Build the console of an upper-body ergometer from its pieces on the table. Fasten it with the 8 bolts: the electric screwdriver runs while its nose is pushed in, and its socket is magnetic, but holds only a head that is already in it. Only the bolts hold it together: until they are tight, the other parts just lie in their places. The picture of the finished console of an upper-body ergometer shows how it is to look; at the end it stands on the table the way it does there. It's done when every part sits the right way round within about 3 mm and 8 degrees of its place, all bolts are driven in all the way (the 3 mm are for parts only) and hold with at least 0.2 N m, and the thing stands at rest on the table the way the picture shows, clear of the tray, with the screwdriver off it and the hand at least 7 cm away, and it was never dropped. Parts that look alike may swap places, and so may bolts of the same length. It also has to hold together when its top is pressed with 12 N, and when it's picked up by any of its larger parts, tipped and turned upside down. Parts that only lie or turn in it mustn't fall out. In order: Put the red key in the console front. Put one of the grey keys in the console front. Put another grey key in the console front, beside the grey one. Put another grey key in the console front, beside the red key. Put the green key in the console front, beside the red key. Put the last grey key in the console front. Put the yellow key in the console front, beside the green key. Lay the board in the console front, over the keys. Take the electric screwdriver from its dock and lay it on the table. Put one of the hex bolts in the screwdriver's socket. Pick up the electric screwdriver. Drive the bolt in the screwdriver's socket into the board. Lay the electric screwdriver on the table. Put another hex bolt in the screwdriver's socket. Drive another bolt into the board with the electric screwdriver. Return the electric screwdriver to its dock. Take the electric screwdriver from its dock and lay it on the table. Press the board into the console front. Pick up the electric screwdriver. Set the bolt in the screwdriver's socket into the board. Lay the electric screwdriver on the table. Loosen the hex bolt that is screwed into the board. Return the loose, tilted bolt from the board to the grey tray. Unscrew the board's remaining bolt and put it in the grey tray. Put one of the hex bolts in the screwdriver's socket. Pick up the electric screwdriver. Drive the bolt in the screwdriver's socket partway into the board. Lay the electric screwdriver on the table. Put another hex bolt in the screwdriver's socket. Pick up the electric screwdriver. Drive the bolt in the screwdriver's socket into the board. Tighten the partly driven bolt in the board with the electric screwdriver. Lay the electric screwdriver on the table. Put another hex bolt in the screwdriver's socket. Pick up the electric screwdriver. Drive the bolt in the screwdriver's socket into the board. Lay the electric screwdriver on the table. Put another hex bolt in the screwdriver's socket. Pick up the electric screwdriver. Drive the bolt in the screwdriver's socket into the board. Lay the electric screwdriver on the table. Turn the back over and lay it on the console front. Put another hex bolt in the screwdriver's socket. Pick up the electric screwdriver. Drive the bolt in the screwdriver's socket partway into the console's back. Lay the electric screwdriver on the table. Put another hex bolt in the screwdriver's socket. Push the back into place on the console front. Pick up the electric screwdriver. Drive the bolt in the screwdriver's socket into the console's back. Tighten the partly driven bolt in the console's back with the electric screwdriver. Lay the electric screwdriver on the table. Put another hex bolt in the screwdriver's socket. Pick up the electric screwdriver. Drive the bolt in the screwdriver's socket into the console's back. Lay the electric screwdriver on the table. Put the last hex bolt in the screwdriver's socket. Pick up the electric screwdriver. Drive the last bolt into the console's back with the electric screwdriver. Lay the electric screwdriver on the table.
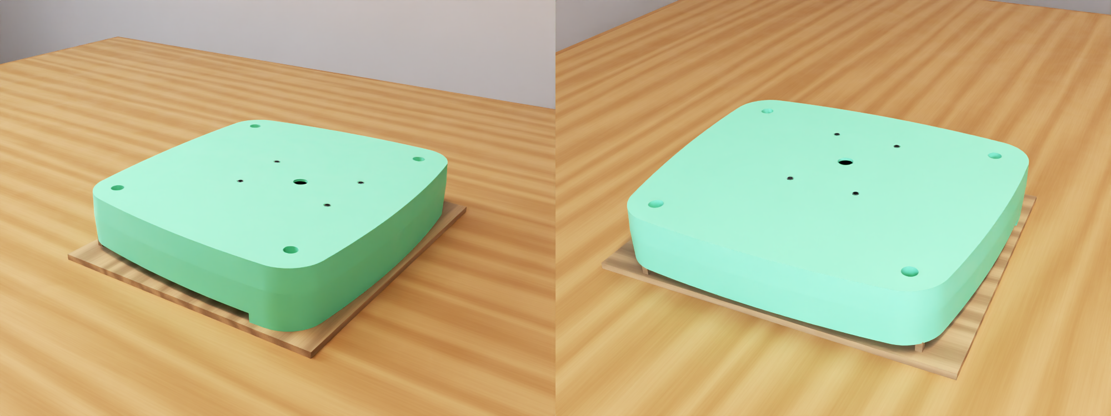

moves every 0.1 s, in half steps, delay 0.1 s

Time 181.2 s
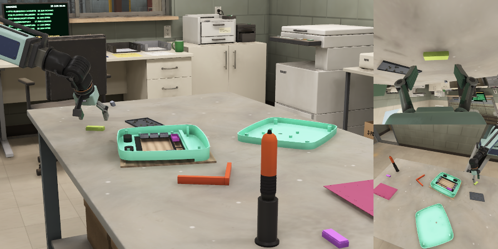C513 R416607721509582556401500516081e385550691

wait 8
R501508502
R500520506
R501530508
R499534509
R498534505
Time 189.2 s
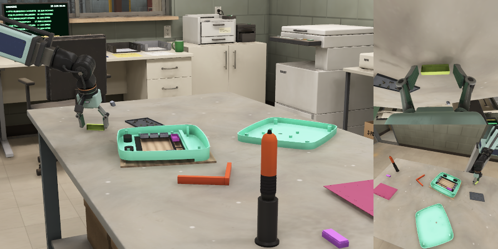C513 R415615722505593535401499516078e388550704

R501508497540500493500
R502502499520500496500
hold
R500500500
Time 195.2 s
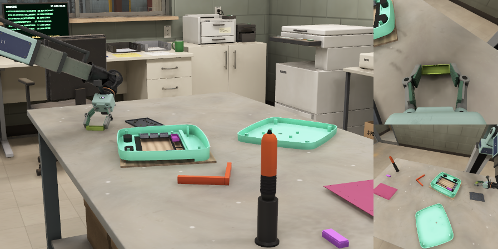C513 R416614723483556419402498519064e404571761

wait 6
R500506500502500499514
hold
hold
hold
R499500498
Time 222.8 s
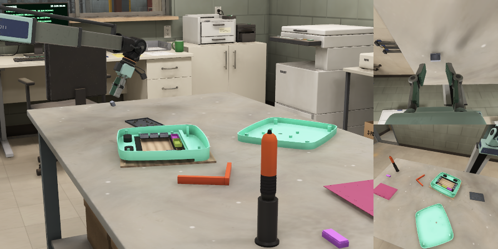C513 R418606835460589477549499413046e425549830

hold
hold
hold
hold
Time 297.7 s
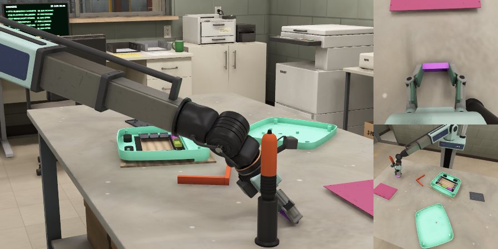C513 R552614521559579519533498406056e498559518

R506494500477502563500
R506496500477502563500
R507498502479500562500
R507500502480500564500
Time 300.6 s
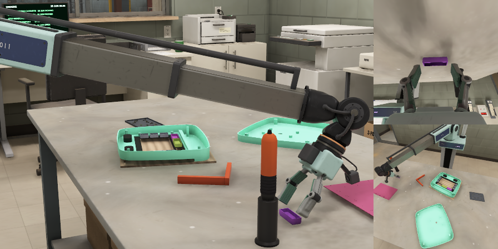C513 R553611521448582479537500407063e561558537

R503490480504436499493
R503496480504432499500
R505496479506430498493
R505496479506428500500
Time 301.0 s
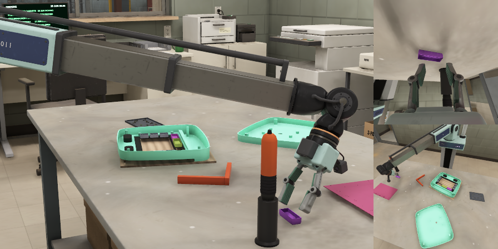C513 R553609517459584465567502425047e555555541

R503496480506428500492
R503498481506428498500
R501498480506430498493
R503496480506430498500
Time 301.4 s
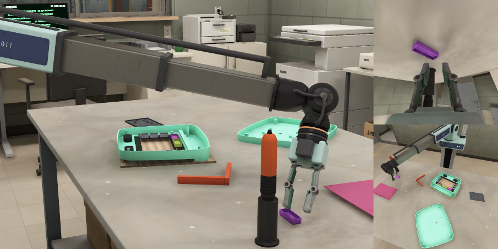C513 R554608513477586454592503460030e545553544

R502496478506430498493
R503496480506428498500
R502498482505430496497
R502506484503440497500
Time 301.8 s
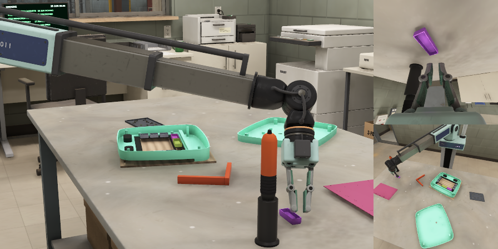C513 R554608510496588452600502496013e533551542

R501514487504452499500
R502528493502470499500
R500532496502484499500
R501524497
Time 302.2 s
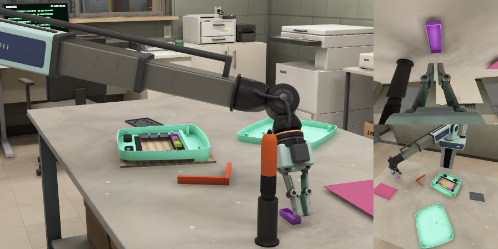C513 R555610507515589456595500532008e524552539

R499512498
hold
hold
hold
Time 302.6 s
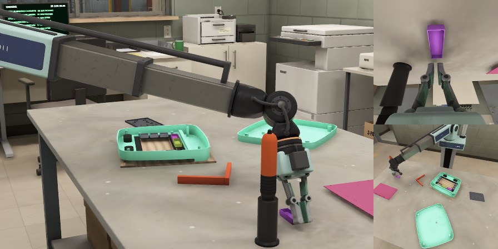C513 R555613506516589457594500534008e524555538

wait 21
R501496502
R501486504505500502500
R501480513515500505500
R499484530532502511500
R495492547547502516500
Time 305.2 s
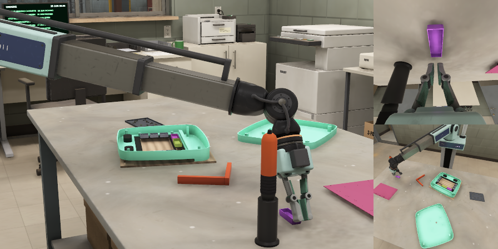C513 R555612507516589458594500534008e524553537

R495500560557502519500
R495504560557500519500
R499510546546500514500
R498516529531500509500
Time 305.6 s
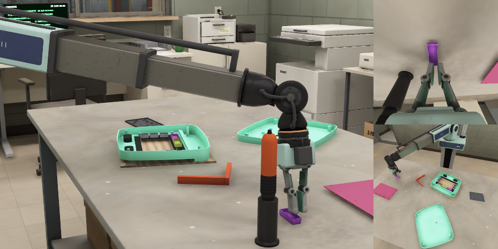C513 R554611516507598483594499533008e529548531

R499524513517500506500
R498526507
hold
R500510500500500500492
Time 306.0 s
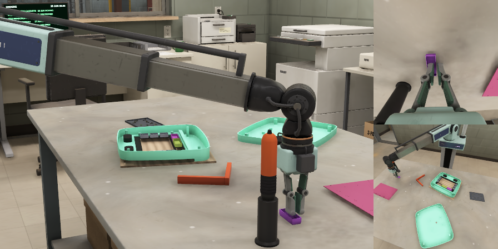C513 R554614521501600501594499534008e531550527

R500502500
hold
hold
hold
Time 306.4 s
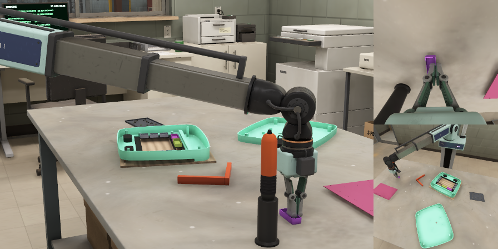C513 R554615521501600501594499534000e531551527

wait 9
R500498500
R501484502
R500466504500498500500
R490454519500488500500
R480454536499474498500
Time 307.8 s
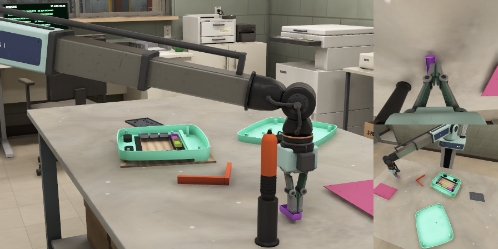C513 R554611522501600501594499534000e531549528

R465466563499456498500
R455480584499442498500
R450490597499434498500
R449494601499430498500
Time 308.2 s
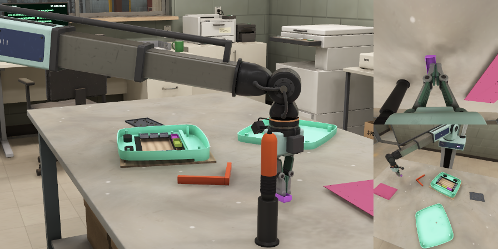C513 R548606532502600501581498558000e525543536

R448494602497430499500
R447492600497430499500
R447492600497430499500
R445490596497430497500
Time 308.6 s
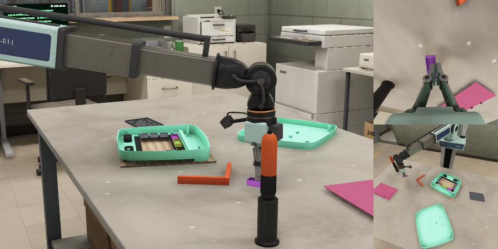C513 R538605549503600500550498586000e515542552

R444490599497430497500
R443490602497430499500
R444494604497430499500
R446498603496430500500
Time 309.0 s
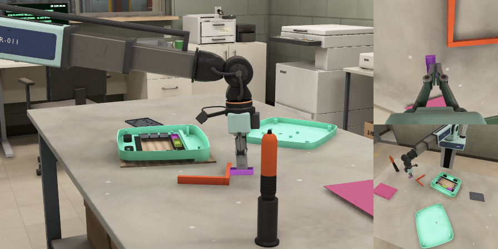C513 R529603566505600500510500599000e503540567

R446500603495430498500
R446498605495430498500
R446496605496430500500
R446492603494430500500
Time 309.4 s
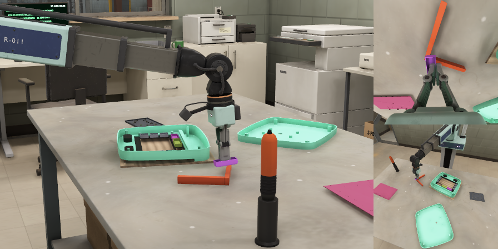C513 R520603583507600499468503595000e492540583

R447494600493430498500
R444496599493430498500
R444496599493430498500
R445496601494430500500
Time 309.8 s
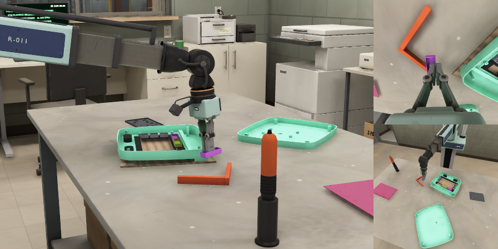C513 R512602599508600498436507577000e482539598

R447494600494432500500
R447492600493432498500
R449490599491430499500
R449488599491430499500
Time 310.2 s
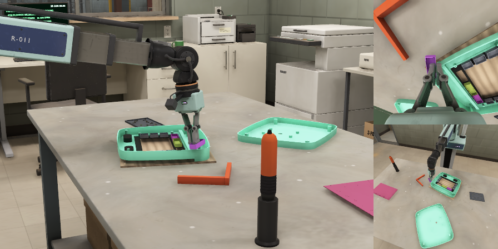C513 R502601618510599497409511539000e472538612

R449490599491432499500
R451494594491434499500
R459508576492446501500
R470522555494462500500
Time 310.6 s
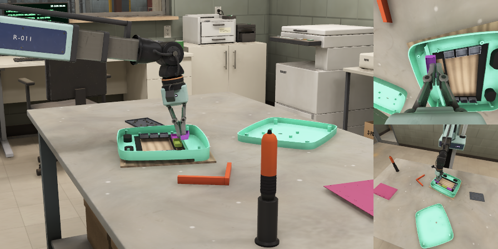C513 R494599635513599496401513499000e463537627

R482532531498478501500
R491534514
R495526504
hold
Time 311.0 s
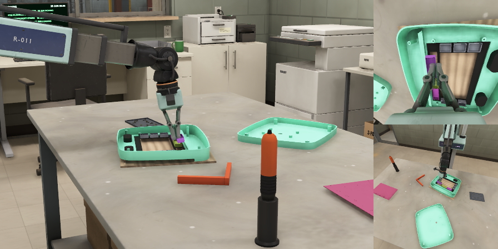C513 R490604641513599496402513485000e459540632

hold
hold
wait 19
R502508499497498499500
R504518500
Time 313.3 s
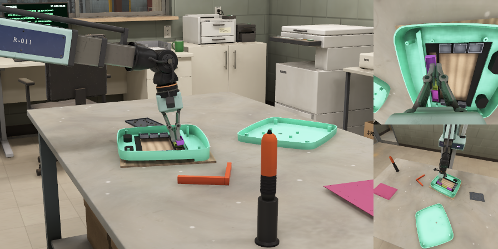C513 R490605641513599496402513485000e459542632

R503524501
R503522501498500501500
R500518500
R501512502
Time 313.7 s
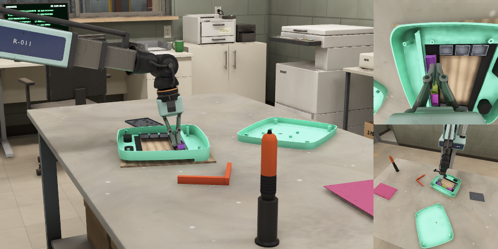C513 R491609641514599495402513484000e459545633

R501508502
R501506502
hold
R499502503
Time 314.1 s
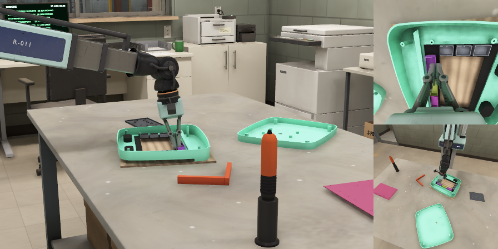C513 R491610641513599494402512484000e460546634

hold
R497500503
hold
R496502501
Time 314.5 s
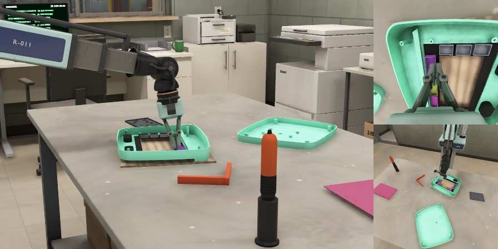C513 R491611641514599494402513484000e460547634

R499502503502500506500
R499502503503500512500
R503502501505500517500
R503504501505500517500
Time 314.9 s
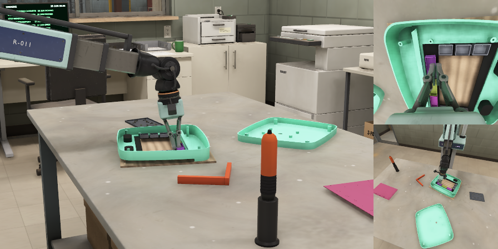C513 R491611641510599495402509485000e461547634

R503504501505500517500
R503506501503500514500
R503506501502500510500
hold
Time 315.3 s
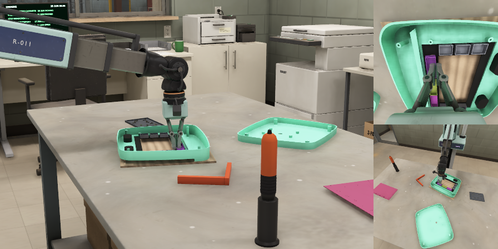C513 R491611641500600497401500485000e466546633

hold
hold
hold
hold
hold
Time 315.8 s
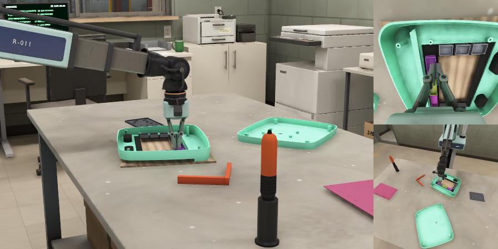C513 R491611641499600498401499484000e468547633

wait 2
R503502503
hold
R501502502
hold
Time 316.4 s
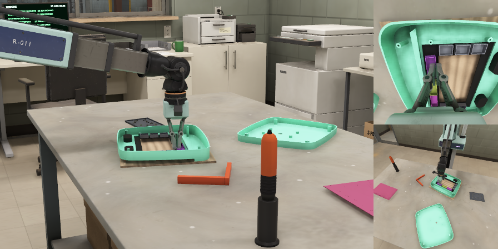C513 R491611641499600497401499484000e468547633

hold
R499504503
R501504504
hold
R503504503
hold
R505504502
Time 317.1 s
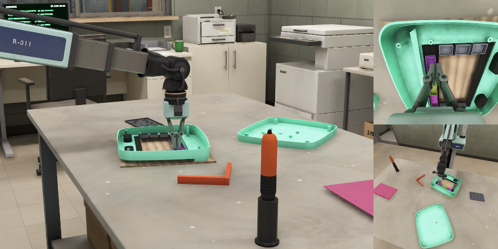C513 R491611641499600497401499484000e468547633

R504504500
hold
R504504499
hold
R502504499
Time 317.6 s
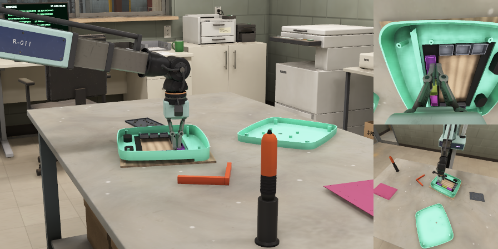C513 R491611641499600498401498484000e468547633

R500504500
R498504501
hold
hold
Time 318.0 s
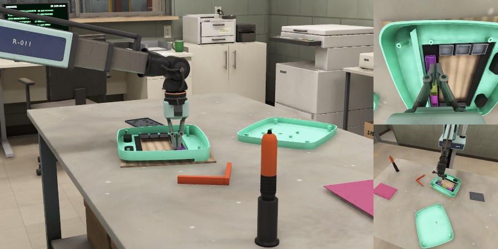C513 R491611641499600498401499484000e468546632

R500504500
R501504502
hold
hold
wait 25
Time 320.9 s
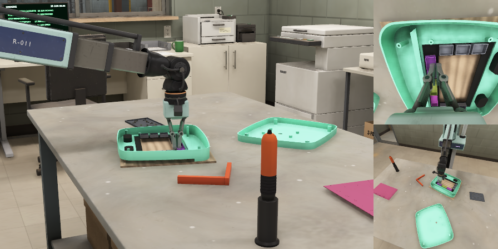C513 R491611641499600498401499485000e468547633

hold
hold
hold
hold
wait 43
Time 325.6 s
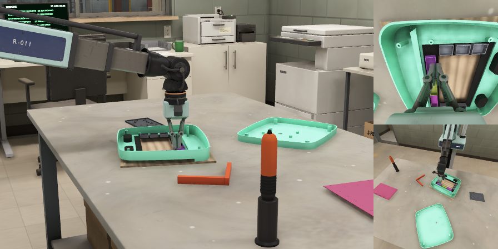C513 R491611641499600498401499485000e468547633

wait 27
R500502500
R500500500
hold
R498500501
hold
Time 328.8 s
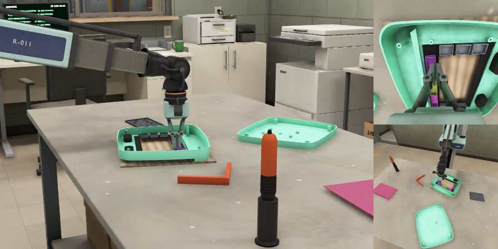C513 R491611641499600498401499484000e468546633

R496500500
R496502500
hold
R500504500
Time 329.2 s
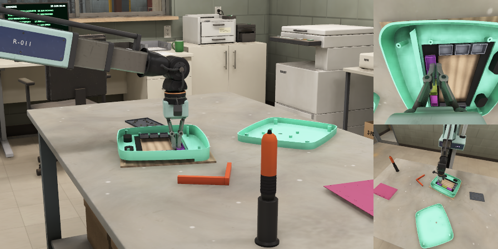C513 R491611641499600498401499485000e467546633

hold
R500504500
R500504500
hold
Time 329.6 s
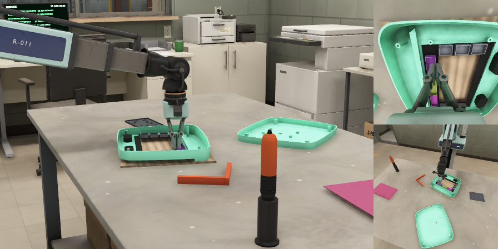C513 R491611641499600498401499485000e467547633

R502504499
hold
hold
hold
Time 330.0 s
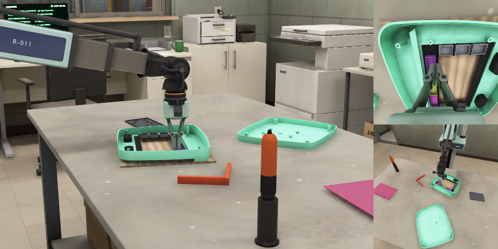C513 R491611641499600498401499484000e468547632

hold
hold
hold
hold
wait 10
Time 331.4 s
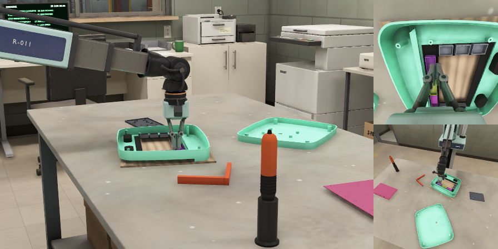C513 R491611641499600498401499484000e468547632

hold
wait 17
R500504500498500501514
R500504500498500501504
hold
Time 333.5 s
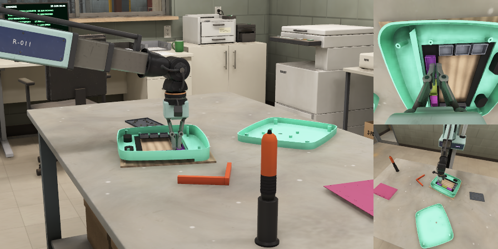C513 R491612641499600498401498484012e468547632

R503488501
R503468501
R501446504500496500500
R500432504500490500500
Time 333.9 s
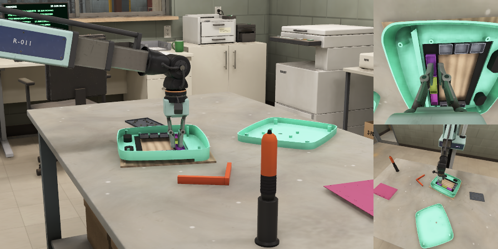C513 R491609641499600497401498484010e468545633

R493440509500472500500
R487458516500454500500
R484474519501440502500
R485480521501434502504
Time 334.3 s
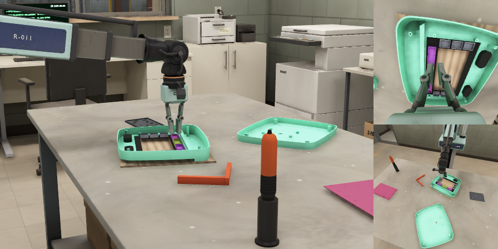C513 R490600643499600497404498471010e467537634

R483482522501430502500
R483482522501430502500
R483480524500430500500
R483480522500430500500
